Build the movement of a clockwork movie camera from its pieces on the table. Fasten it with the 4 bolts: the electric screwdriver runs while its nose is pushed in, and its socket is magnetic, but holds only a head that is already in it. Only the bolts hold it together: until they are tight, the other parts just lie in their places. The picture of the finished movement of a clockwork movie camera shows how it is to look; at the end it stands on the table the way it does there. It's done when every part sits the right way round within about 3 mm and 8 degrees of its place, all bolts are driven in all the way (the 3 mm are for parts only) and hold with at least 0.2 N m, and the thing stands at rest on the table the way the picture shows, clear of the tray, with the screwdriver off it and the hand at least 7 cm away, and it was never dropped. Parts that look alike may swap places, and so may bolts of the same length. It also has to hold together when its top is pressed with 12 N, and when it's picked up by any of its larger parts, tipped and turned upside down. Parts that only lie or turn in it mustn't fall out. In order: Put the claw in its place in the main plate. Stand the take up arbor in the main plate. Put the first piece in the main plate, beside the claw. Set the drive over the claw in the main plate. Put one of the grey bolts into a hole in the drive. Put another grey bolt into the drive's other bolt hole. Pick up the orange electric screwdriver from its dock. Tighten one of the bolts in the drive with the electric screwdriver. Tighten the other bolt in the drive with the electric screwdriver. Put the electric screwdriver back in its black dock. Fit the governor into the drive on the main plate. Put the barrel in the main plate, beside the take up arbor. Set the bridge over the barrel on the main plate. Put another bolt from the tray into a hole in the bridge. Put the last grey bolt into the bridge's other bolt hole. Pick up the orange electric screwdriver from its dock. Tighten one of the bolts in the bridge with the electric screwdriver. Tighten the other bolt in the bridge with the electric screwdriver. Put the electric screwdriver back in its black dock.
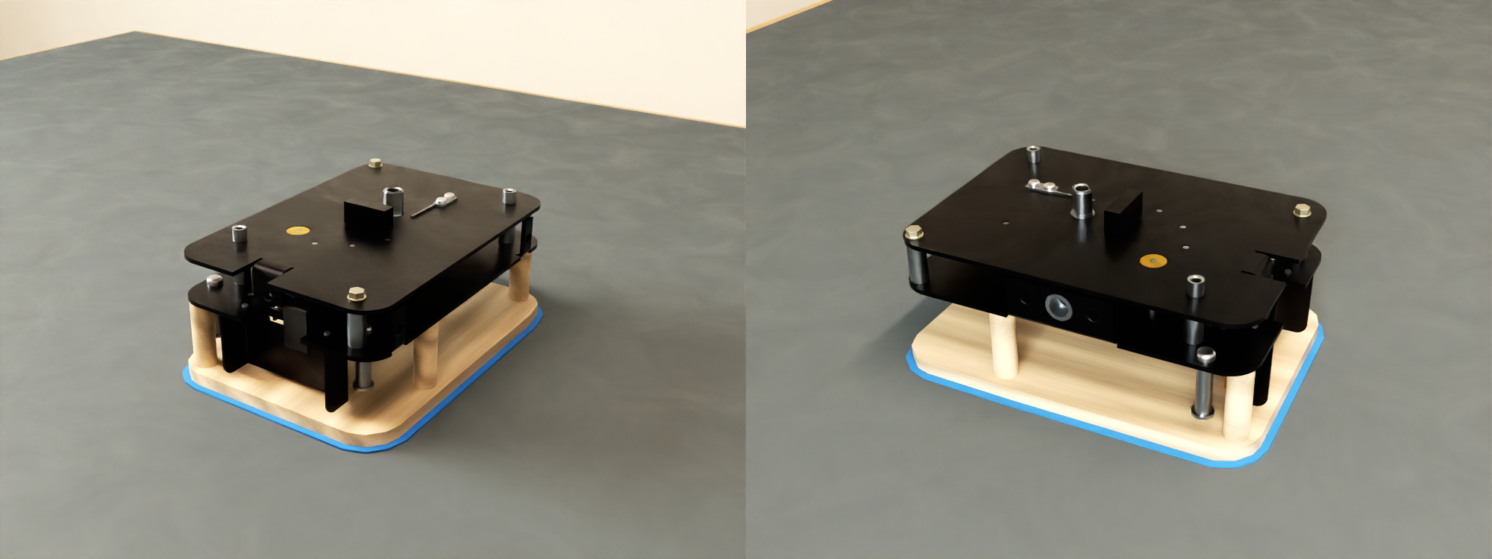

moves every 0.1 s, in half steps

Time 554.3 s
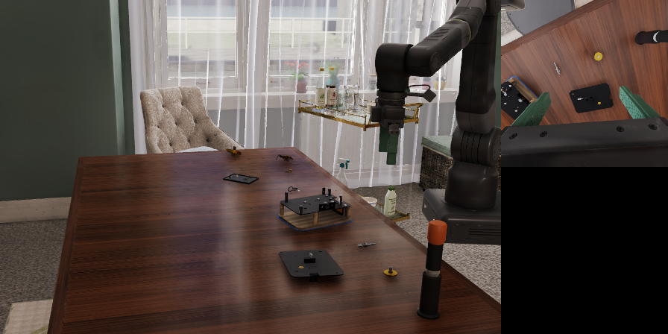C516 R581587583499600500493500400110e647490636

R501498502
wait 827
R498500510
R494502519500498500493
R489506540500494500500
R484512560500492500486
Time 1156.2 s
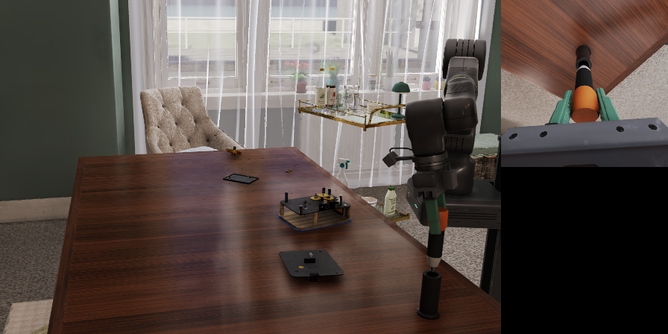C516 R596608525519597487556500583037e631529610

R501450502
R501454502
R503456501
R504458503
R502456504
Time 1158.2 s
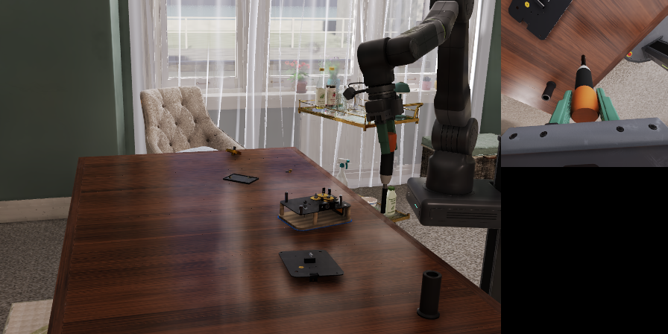C516 R582584590519597487556500583037e635495656

R472504598
R479502597
R481502601
R481502602
R481500602
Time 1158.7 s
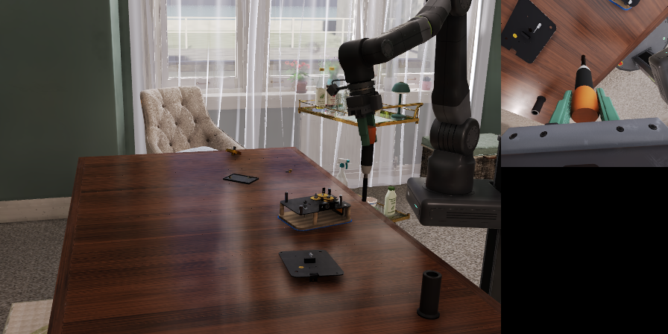C516 R576586618519597487556500583037e638491669

R483500601
R481502602
R479504602
R477504602
R478504604
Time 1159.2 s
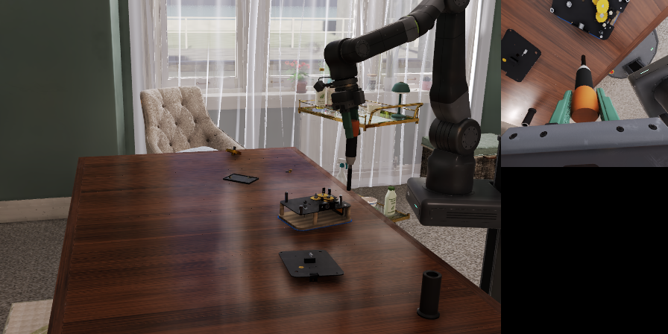C516 R570587646519597487556500583037e639490679

R479504606
R480510603
R480518592
R483522579
R487524557
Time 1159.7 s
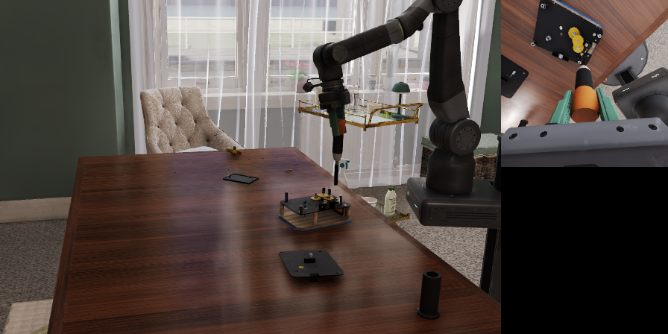C516 R565592671519597487556500583037e636490684

R492522536
R495516516
R498510505
hold
hold
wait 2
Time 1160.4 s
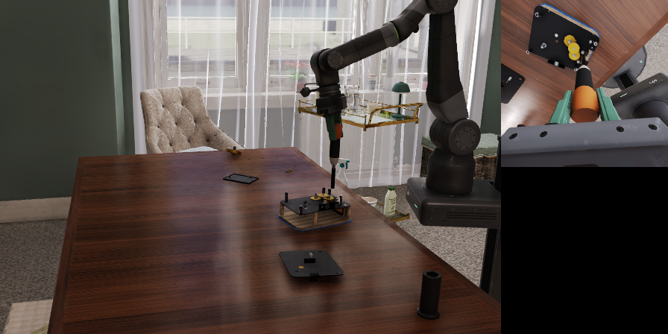C516 R564596674519597487556500583037e633491684

R500498500
hold
hold
hold
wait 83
R500500500
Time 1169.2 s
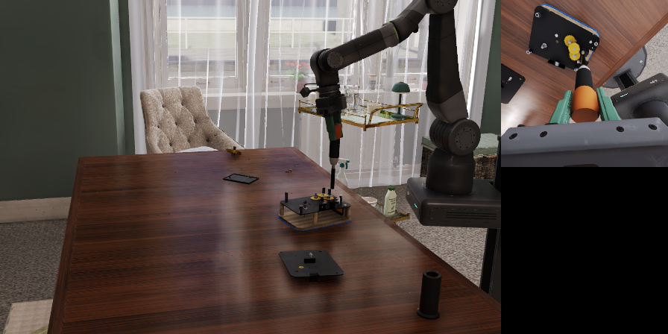C516 R564596674519597487556500583037e633491684

R500506500
R498512501
R496516502
R496516502
R498510501
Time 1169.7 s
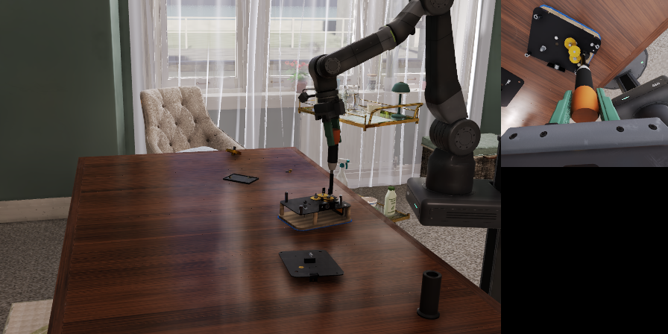C516 R563601674519597487556500583037e630492684

R500504500
hold
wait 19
R504498503
R505498504
hold
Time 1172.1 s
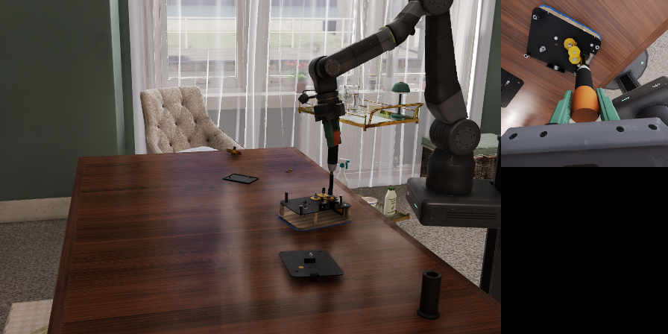C516 R563601675519597487556500583037e629492683

hold
hold
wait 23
R502500499
hold
R501502502
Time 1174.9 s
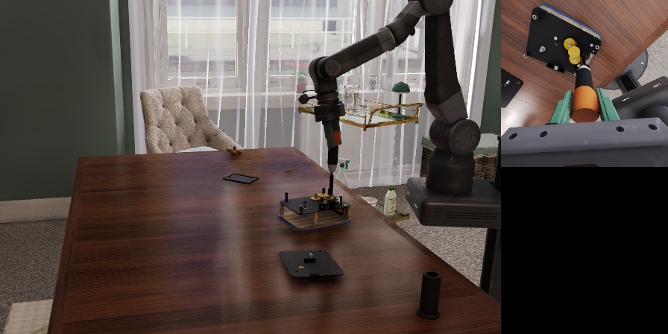C516 R563602675519597487556500583037e629492683

R501502502
hold
R502502499
hold
R501504502
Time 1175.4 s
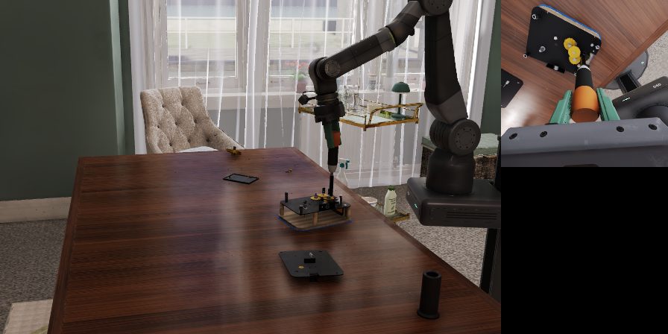C516 R563602674519597487556500583037e628492683

hold
R501504502
R502504499
R502506499
hold
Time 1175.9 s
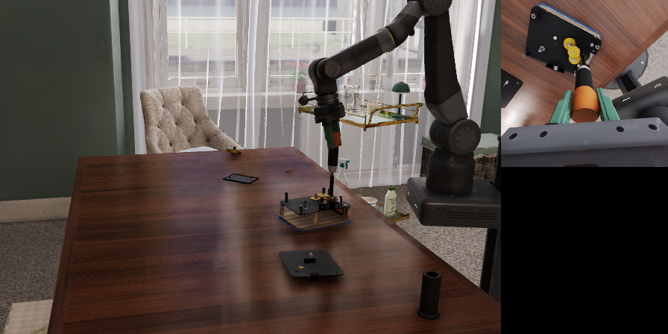C516 R563603674519597487556500583037e628492683

hold
hold
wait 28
R500504500
R500506500
R500506500
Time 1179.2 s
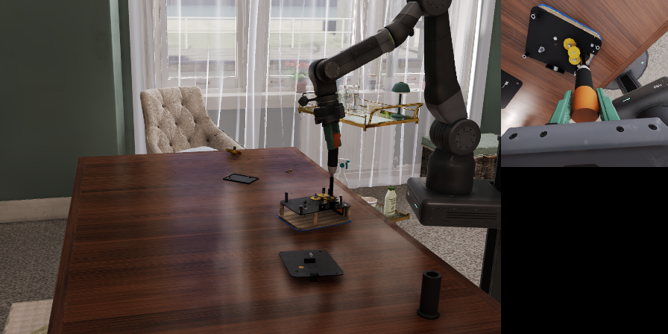C516 R563603674519597487556500583037e628492683

R501506502
R501506502
R500508500
hold
R500508500
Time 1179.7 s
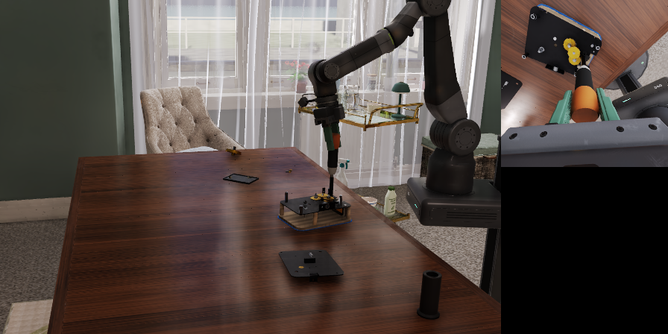C516 R563604674519597487556500583037e627492683

R501508502
R501508502
R501510502
R501512502
hold
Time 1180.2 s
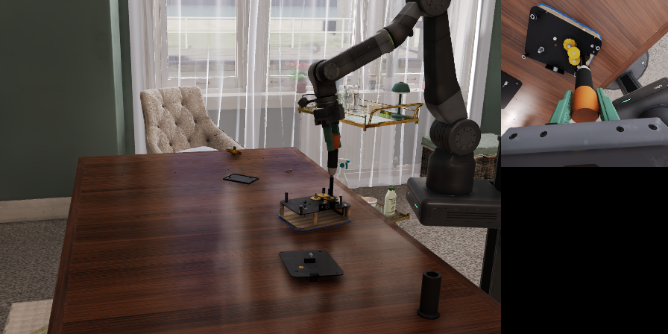C516 R563604675519597487555500583037e627492683

R501514502
hold
hold
hold
hold
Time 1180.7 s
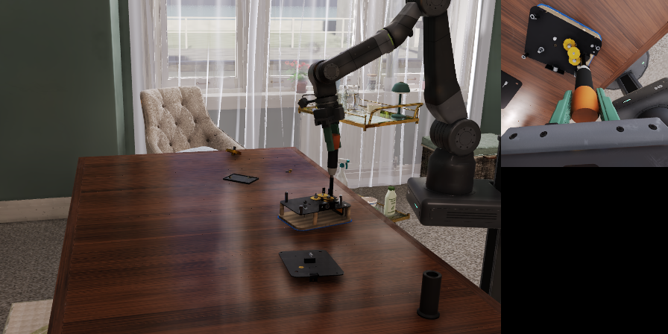C516 R563605675519597487555500583037e627492683

hold
hold
hold
hold
hold
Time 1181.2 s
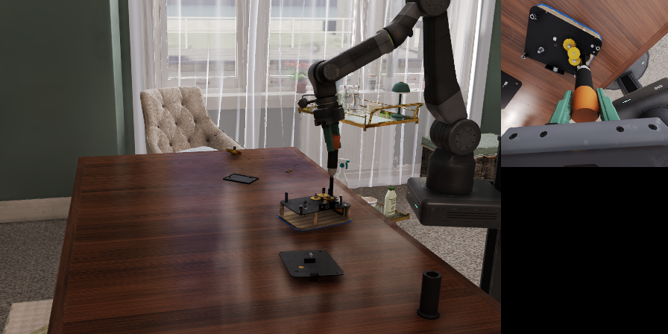C516 R563605675519597487555500583037e626493683

hold
hold
hold
hold
hold
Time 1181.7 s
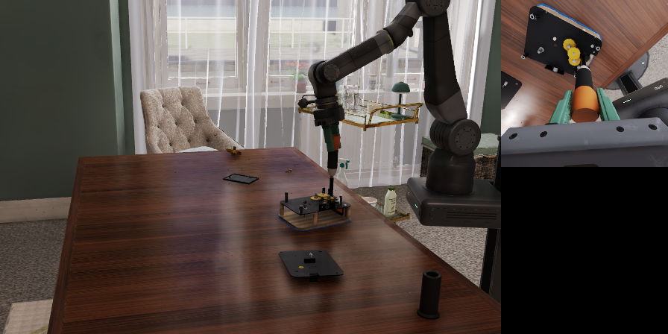C516 R563605675519597487555500584037e626493683

hold
hold
hold
hold
hold
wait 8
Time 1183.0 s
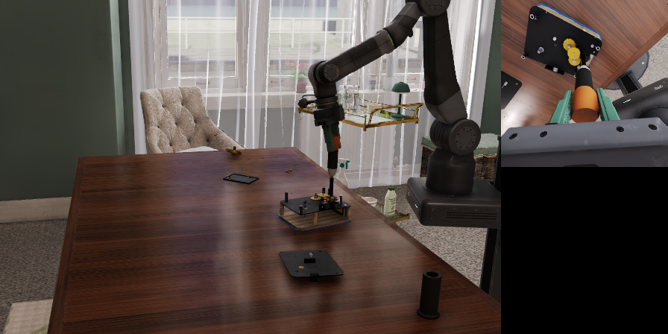C516 R563605675519597487555500583037e626493683

hold
hold
hold
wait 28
R501506502
R501502502
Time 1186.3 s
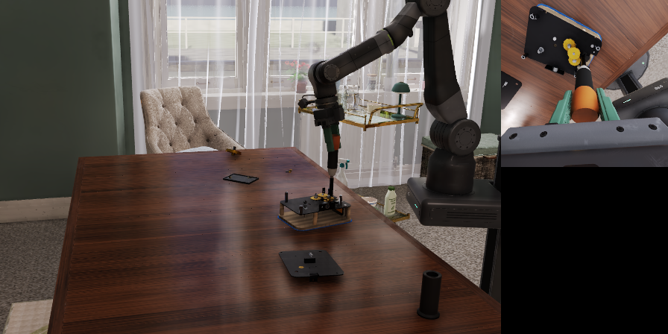C516 R563605675519597487555500583037e626493683

R500496500
R502492499
R503488501
R504480503
R503472501
